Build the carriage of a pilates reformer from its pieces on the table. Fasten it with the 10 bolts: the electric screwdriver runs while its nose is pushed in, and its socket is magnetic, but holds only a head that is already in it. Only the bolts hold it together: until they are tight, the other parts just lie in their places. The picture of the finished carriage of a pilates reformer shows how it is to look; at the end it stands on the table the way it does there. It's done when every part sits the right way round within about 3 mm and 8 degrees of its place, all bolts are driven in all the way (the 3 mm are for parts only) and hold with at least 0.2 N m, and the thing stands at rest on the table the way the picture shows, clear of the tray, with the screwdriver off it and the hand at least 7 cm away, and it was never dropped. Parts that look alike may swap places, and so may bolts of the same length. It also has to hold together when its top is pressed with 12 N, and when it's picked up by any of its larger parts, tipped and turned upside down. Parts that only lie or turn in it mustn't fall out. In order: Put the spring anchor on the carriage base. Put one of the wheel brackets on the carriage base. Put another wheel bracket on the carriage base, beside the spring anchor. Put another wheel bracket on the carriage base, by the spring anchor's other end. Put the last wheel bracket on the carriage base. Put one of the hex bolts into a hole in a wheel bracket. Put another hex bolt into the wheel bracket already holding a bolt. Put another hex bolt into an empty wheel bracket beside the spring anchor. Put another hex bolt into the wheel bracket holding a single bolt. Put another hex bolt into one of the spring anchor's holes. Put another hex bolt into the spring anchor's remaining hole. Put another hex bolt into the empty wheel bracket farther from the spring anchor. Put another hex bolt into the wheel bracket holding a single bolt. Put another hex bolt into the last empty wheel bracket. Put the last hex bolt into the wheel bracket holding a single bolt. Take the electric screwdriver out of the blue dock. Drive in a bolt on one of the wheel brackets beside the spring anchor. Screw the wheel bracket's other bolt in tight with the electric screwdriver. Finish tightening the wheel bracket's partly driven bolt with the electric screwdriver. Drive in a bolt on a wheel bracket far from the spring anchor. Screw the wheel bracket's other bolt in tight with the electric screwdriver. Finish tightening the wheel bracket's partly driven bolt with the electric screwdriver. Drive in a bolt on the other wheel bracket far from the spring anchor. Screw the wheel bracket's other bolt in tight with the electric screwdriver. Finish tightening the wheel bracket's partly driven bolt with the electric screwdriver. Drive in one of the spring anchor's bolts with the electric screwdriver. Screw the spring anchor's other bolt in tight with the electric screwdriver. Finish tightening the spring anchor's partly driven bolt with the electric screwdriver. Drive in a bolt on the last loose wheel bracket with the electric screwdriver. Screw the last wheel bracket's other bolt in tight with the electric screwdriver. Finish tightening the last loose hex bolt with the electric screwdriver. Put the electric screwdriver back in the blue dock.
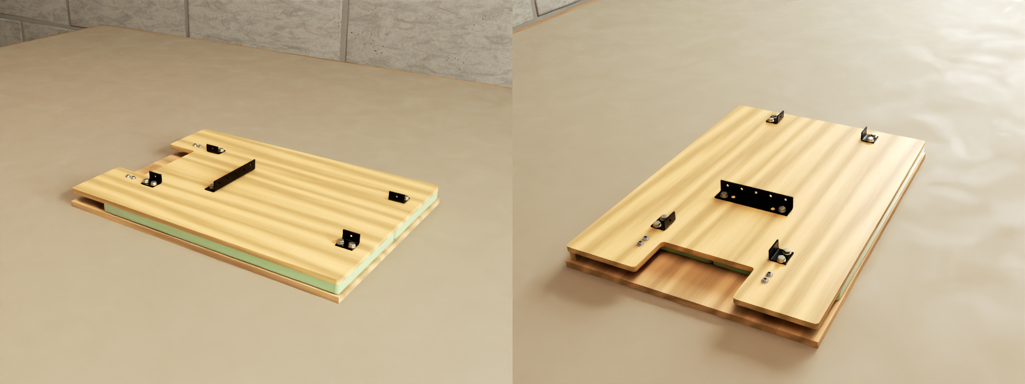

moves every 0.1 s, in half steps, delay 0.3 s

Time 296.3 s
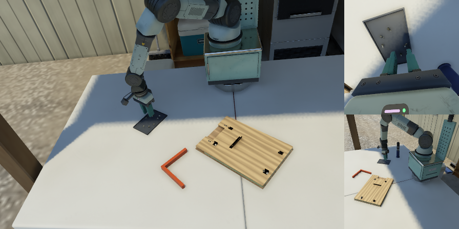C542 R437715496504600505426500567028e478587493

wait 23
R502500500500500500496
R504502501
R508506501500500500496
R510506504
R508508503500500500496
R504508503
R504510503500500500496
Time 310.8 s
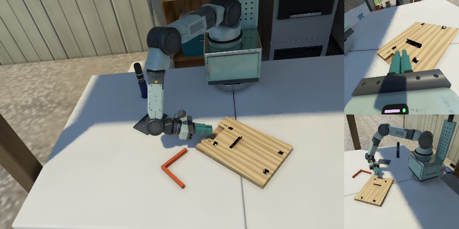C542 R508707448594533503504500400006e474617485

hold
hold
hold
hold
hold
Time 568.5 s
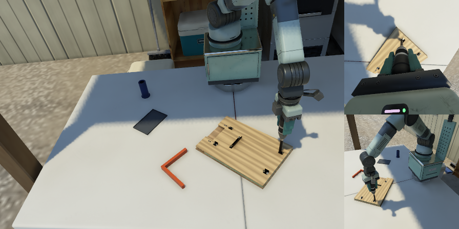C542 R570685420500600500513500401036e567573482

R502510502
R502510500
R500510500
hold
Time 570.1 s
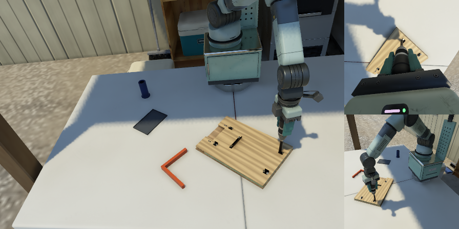C542 R570687420500600500513500401036e567574481

hold
hold
hold
hold
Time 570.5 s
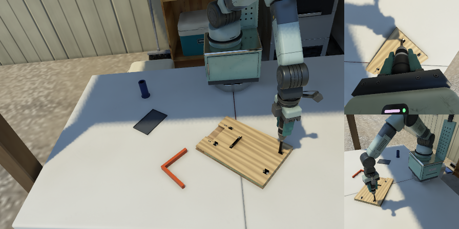C542 R570687420500600500513500401036e567574481

hold
hold
hold
hold
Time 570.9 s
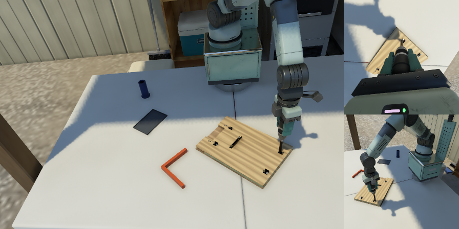C542 R570687420500600500513500401036e567574481

hold
hold
hold
hold
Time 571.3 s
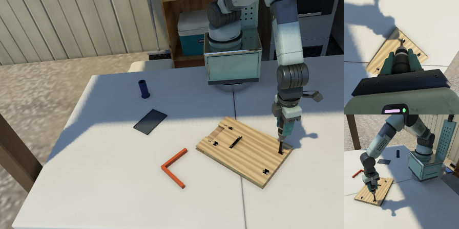C542 R570687420500600500513500401036e567574481

R502498500500494500500
R502488500500488500500
R502488500498490500500
R502488500
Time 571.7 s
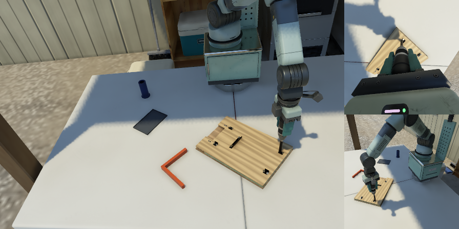C542 R570686420500600501515501401036e567574481

hold
hold
hold
hold
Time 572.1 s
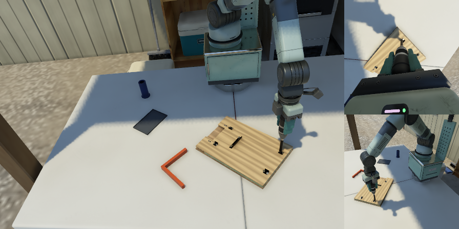C542 R570685420500600500519500402036e566573482

hold
hold
hold
hold
hold
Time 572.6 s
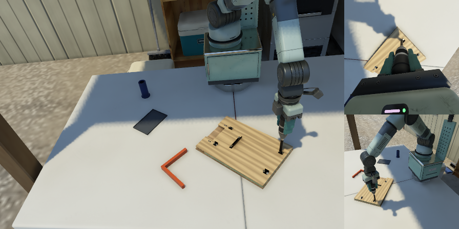C542 R570685420500600500519500402036e566573482

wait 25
R500496500
R500490500
R496482497
R486474486
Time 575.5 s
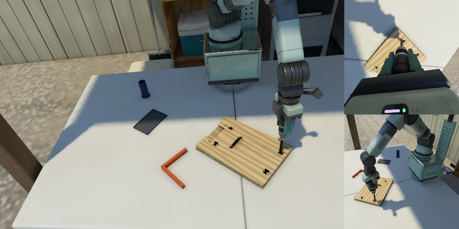C542 R570685420500600500519500402036e566573482

R472472473500504500500
R457480463500508500500
R446490455500508500500
R445498453500508500500
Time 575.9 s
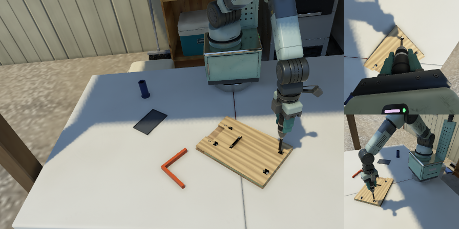C542 R568681418500600500519500402036e565572482

R445500453500510500500
R444502455500510500500
R446502457500508500500
R461508468
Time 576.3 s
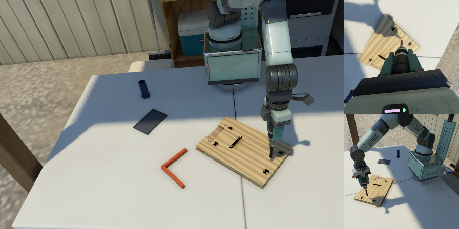C542 R555679407500600500511500401036e558577476

R481510481498502500500
R493506491
hold
hold
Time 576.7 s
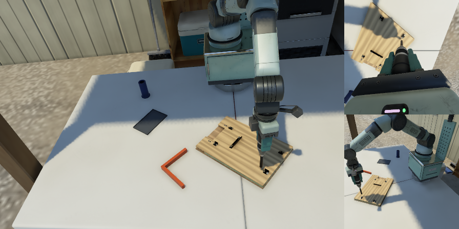C542 R547681400500600500507500400036e553583471

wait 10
R504500501
R512504500
R516506500
R514508500
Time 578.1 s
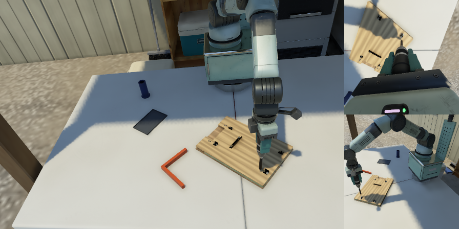C542 R547681400500600500507500400036e553583471

R510508500
R506508499
R502506500
R500506502
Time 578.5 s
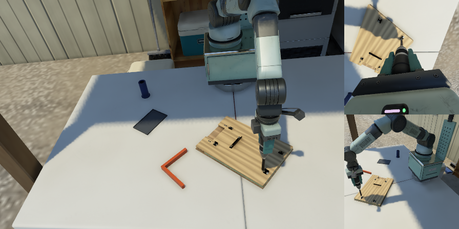C542 R549683400500600500507500400036e554584471

R502502500
hold
hold
R495498503
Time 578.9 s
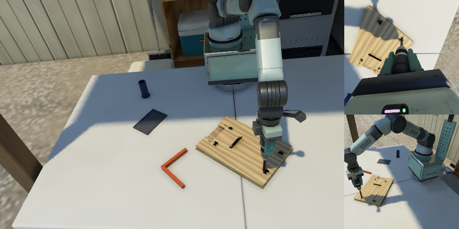C542 R550685400500600500507500400036e555585470

R496498501
R499498496
R503500496
R502500500
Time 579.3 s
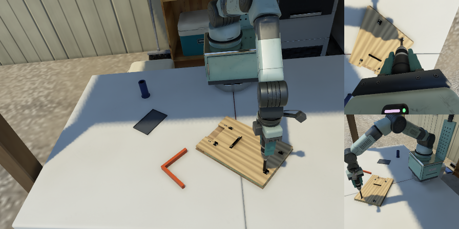C542 R550685400500600500507500400036e555585470

hold
R498498500
hold
hold
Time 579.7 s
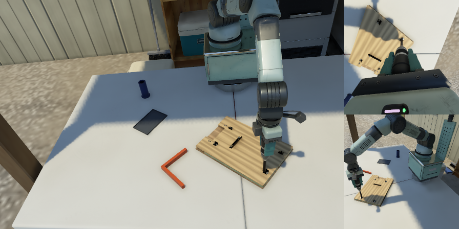C542 R550685400500600500507500400036e555585470

hold
R500498500
hold
hold
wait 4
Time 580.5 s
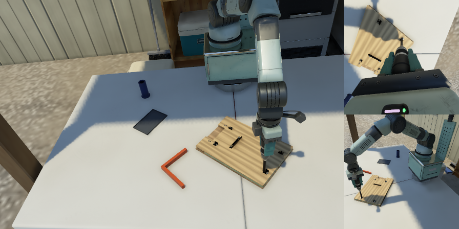C542 R550685400500600500507500400036e555585470

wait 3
R500500500
R502504500
R502504500
R502506498
R502508500
R502510500500500500500
hold
hold
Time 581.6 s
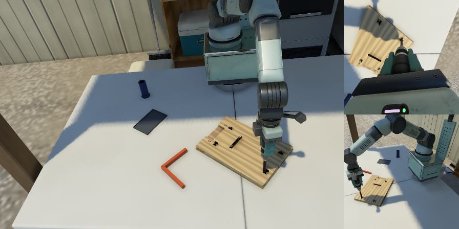C542 R550686400500600500507500400036e555586470

hold
hold
hold
hold
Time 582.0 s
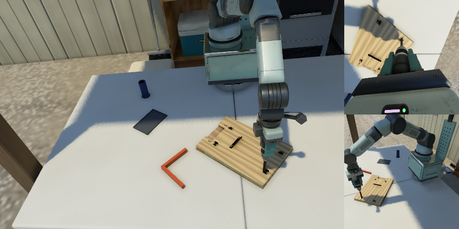C542 R550686400500600500507500400036e555586470

hold
hold
hold
hold
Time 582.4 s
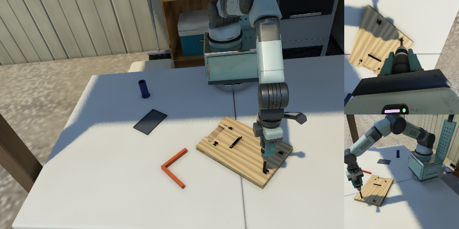C542 R550686400500600500507500400036e555586470

R500502500
R502498500
R502498500
hold
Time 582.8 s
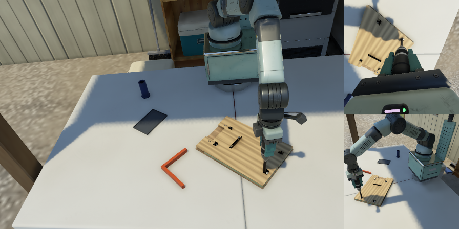C542 R550686400500600500507500400036e555586470

hold
hold
hold
hold
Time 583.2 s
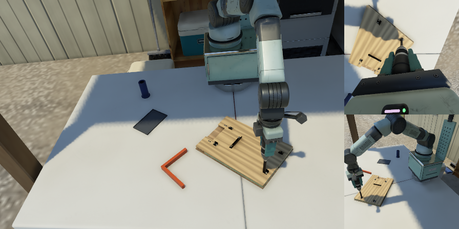C542 R550686400499600500507500400036e555586470

hold
hold
hold
hold
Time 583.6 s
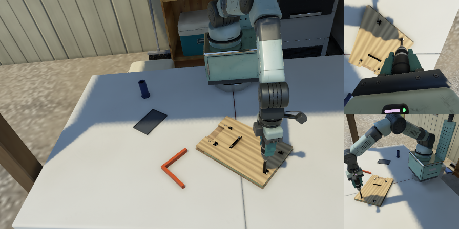C542 R550686400499600500507500400036e555586470

hold
R500498500
R500488500
R500478500
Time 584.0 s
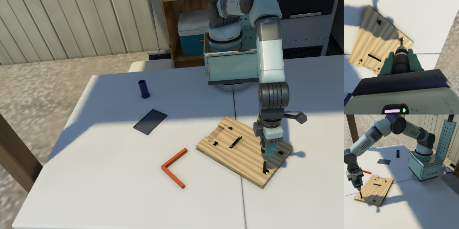C542 R550686400499600500507500400036e555586470

R500480498
R500490498
R505500495
R510504489
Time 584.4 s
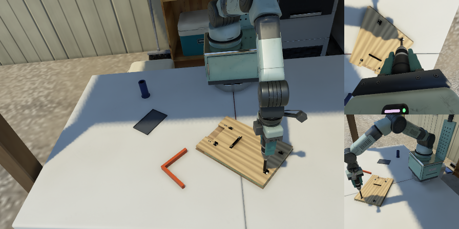C542 R550684400500600500507500400036e555585471

R509506491
R503504494
R500506498
R498504500
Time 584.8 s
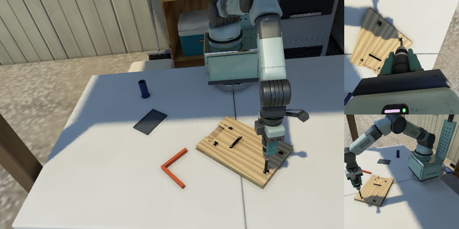C542 R552684398500600500507500400036e556586470

hold
R498500498
R502500500
R505500505
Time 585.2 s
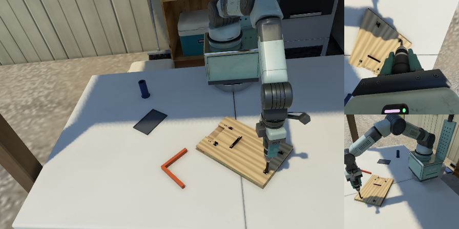C542 R552685398500600500507500400036e556587469

R501500504
R496500501
R498500500
R502500498
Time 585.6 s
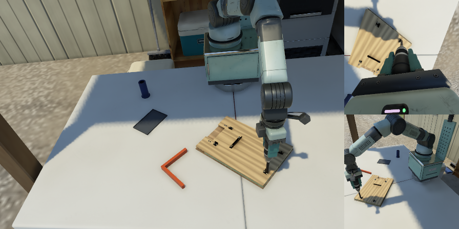C542 R552685398500600500507500400036e556587470

R502502500
R499502504
hold
R500502502
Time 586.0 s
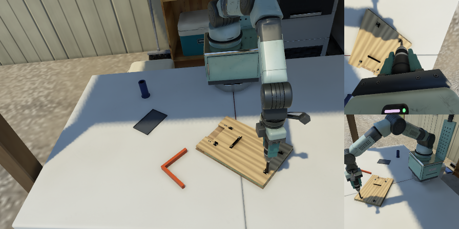C542 R552685398500600500507500400036e556587469

R500502500
hold
hold
hold
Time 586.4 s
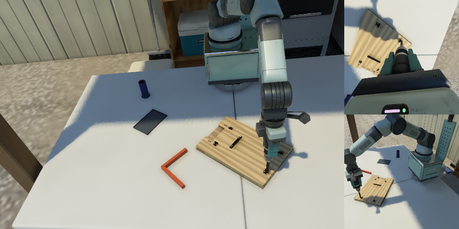C542 R552685398500600499507499400036e556587470

hold
hold
hold
hold
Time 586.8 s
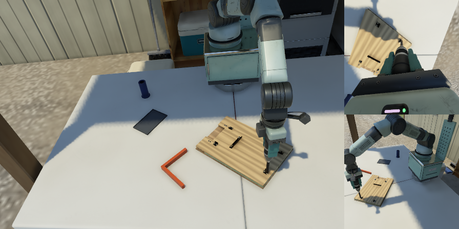C542 R552685398500600499507499400036e556587470

hold
hold
hold
R500500500
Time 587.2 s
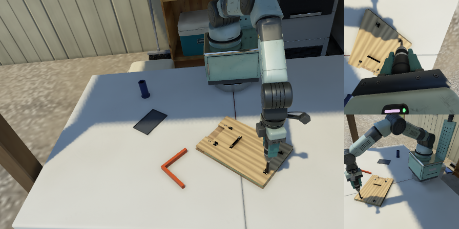C542 R552685398500600499507499400036e556587470

R502498500
R498498498
R494498497
R492500499
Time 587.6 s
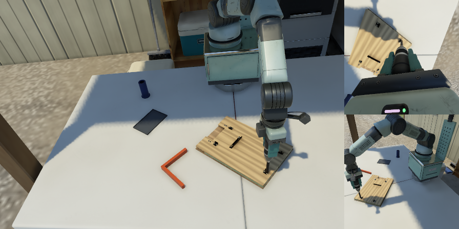C542 R552685398500600499507499400036e556587470

R494500501
R495500503
R497498504
R498500502
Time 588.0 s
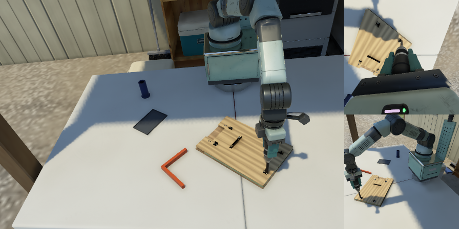C542 R552685397501600500507500400036e555588469

R499502496
R505504495
R509506497
R508504499
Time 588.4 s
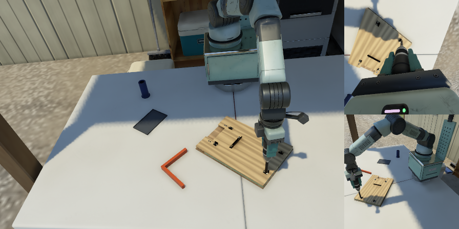C542 R551685398500600500507500400036e555588469

R502502500
R500500502
R504500503
R508500503
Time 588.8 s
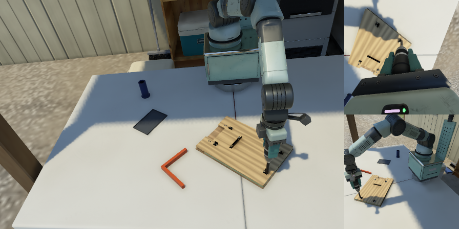C542 R552685397500600500507500400036e556588469

R508500503
R504500501
R496502497
R494500497
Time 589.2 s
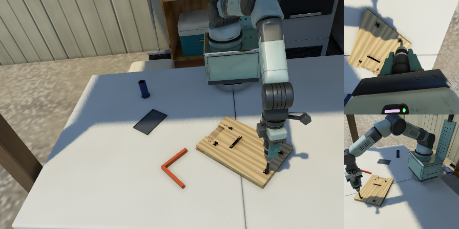C542 R553685397499600499507500400036e556588469

hold
hold
hold
hold
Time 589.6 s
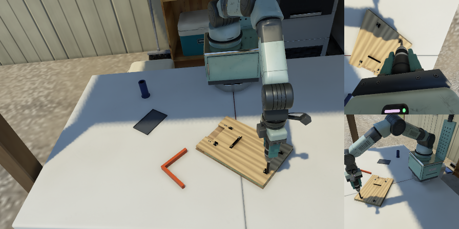C542 R553685398500600501507501400036e556588469

hold
hold
hold
hold
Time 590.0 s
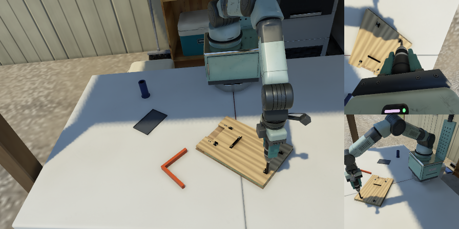C542 R552685398500600501507501400036e556588469

hold
hold
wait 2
R500496500
R500496502
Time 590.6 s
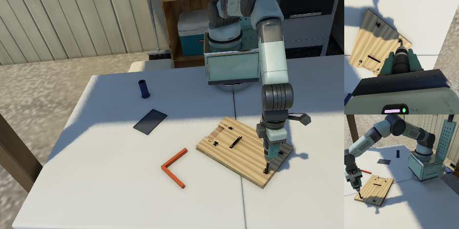C542 R552685398500600501507501400036e556588469

R500498500
R502500498
R502500500
R501500504
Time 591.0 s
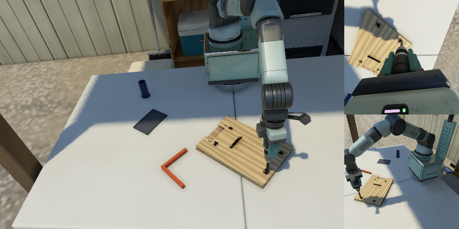C542 R552685398500600500507500400036e556588469

R497500504
hold
R498498498
hold
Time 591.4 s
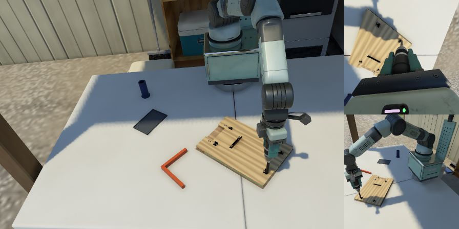C542 R552685398500600500507500400036e556588469

R502498498
R502498500
R502498502
R500498502
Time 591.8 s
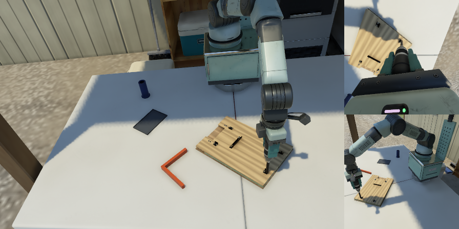C542 R552685398500600500507500400036e556588469

hold
R498500500
hold
R500498500
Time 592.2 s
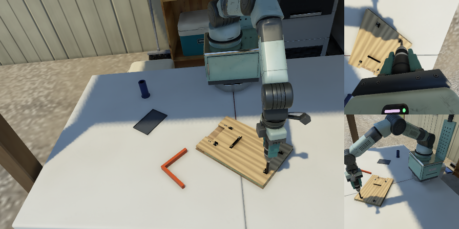C542 R552685398500600500507500400036e556588469

R500500500
R500502500
R500504500
R500508500
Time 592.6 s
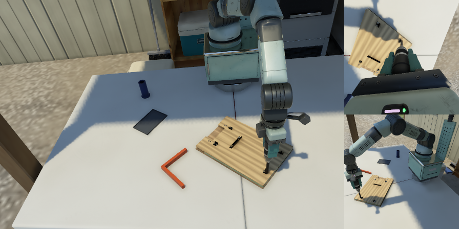C542 R552685398500600500507500400036e556588469

R500510500
R500510500
R500510500
hold
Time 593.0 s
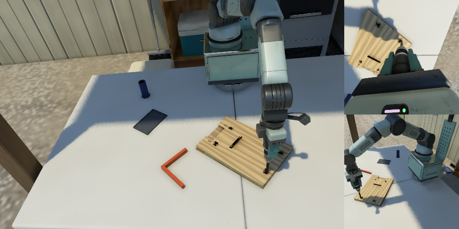C542 R552686398500600500507500400036e556588469

hold
R500508502
hold
hold
